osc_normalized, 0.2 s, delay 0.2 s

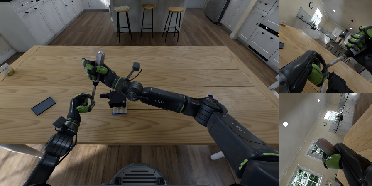R 431 220 330, -34 84 42, 93 38 -1, 0, tips 34 65 102, 20 41 66, 5 39 66, -9 34 62, -22 33 59. L 426 218 154, 72 -65 -24, -69 -70 -16, 0, tips 17 -41 105, 19 -54 107, 7 -45 63, -11 -43 56, -22 -42 51. Base. Head 0 50. Camera 98 2 581, 64 0 -77, 0 -100 0

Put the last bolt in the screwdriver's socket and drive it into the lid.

[0.000, 0.000, 0.000, 0.000, 0.000, 0.000, 1.00, 0.000, 0.000, 0.000, 0.000, 0.000, 0.000, 0.000, 0.000, 0.000, 0.000, 0.000, 0.000, 0.000, 0.000, 0.000, 0.000, 0.000, 0.000, 0.000, 0.000, 0.000, 1.00, -0.014, 0.078, 0.065, -0.019, -0.077, 0.069, 0.000, 0.000, 0.000, 0.000, 0.000, 0.000, 0.000, 0.000, 0.000, 0.000, 0.000, 0.000, 0.000, 0.000]
